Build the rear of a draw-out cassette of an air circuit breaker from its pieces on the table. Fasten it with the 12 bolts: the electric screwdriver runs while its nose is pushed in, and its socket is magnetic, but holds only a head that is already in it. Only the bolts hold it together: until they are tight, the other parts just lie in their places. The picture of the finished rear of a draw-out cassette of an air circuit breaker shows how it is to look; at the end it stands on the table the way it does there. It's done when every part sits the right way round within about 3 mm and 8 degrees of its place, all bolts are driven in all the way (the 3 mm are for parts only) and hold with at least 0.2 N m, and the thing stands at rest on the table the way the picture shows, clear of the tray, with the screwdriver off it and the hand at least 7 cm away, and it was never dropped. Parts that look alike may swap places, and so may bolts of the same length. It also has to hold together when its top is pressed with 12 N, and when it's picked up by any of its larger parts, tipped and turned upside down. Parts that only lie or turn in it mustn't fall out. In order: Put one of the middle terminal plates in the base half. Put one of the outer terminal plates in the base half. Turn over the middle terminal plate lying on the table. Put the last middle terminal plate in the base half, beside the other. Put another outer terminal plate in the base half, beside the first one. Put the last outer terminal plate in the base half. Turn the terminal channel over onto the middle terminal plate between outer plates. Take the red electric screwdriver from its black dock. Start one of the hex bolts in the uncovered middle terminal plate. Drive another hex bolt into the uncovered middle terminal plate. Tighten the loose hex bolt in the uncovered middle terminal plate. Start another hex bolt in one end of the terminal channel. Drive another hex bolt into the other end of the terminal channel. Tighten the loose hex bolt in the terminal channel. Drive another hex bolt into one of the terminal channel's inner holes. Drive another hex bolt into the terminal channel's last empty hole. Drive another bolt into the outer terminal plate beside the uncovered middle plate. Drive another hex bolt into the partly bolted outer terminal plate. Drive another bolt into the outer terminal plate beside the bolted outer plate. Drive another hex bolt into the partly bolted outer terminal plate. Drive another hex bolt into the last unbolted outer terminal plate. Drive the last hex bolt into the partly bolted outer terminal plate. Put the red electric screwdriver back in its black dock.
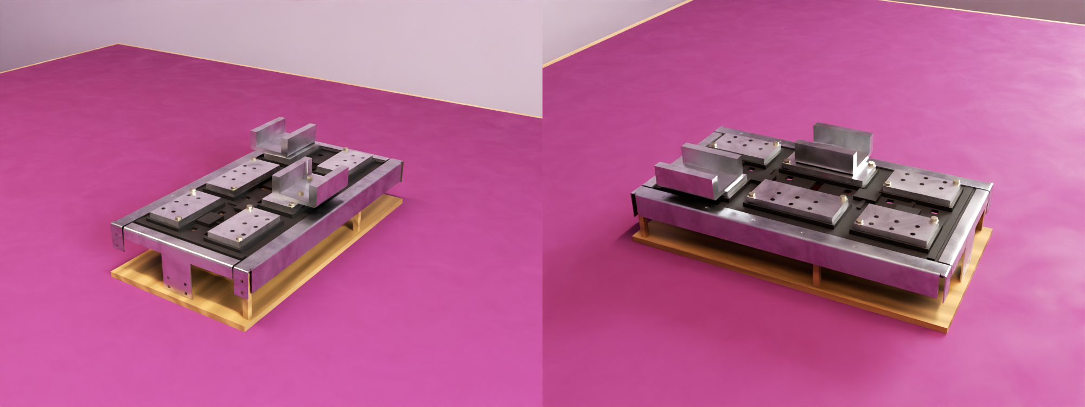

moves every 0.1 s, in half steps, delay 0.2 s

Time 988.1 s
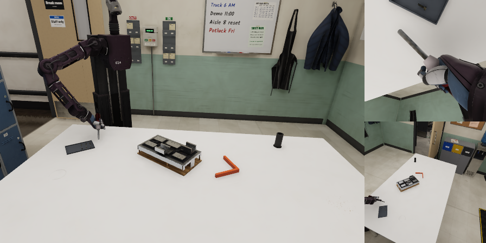C524 R383654560592521532470592526000t530554586i516529560m504528561r493524558l482523556e316565555

R448516508483482531500
R448516506483482531500m501509485
R448518506483482531500
R454518505484482528500i502510487
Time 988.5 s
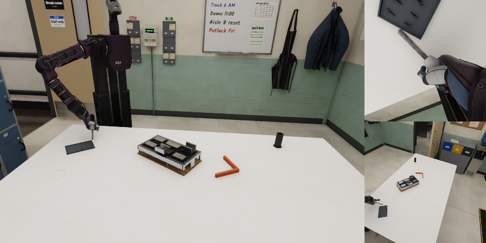C524 R372658562581543540450586509000t530554586i516529560m504528561r493524558l482523556e315561554

R462516503486484526500
R472514503488488519500r499512488
R481516505493492514500
R487520505496496509500m500509485e513508493
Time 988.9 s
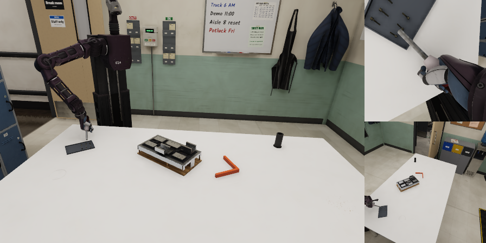C524 R361662562566561543435575493000t530554586i517529560m505528561r493524558l482523556e315559554

R495520503
R500512502
Rm499509486r498512489
Rl500511480
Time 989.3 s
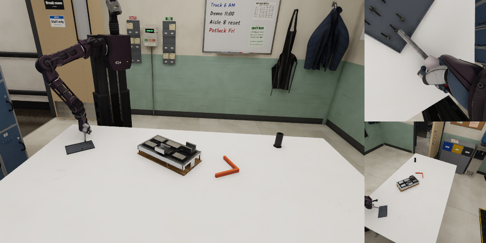C524 R358666563561567543431571488000t530554586i517529560m505528561r493524557l482523556e317561553

hold
hold
Rl499511480
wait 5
Ri501510487
hold
hold
hold
R500498502498498500500m500509485
hold
hold
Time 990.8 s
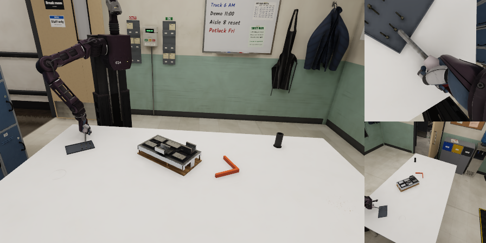C524 R358667563561567543430571488000t530554586i516529560m504528561r493524557l482523556e317561552

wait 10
Rl498511480
hold
hold
hold
Rm501509485
Rl499511480
hold
hold
hold
Rm500509485
hold
hold
hold
Rm499509486l500511480
hold
hold
R498498499
R493498496499498502500
R486498491499496502500l499511480
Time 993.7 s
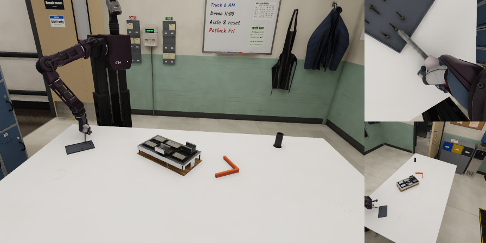C524 R358667563561567543431571487000t530554586i516529560m504528561r493524557l483523556e317561552

R483498490499496502500
R481498490498494500500
R476498487498492500500
R472496486498492500500
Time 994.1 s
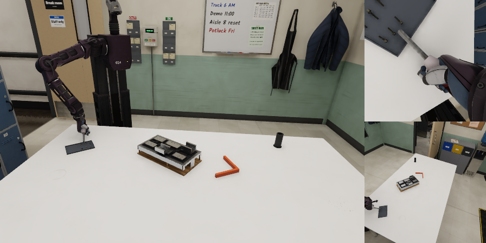C524 R355667561559568544430570485000t530554586i516529560m504528561r493524557l482523556e316561553

R482496492
hold
R502498501500500502500m500509485
R502498501
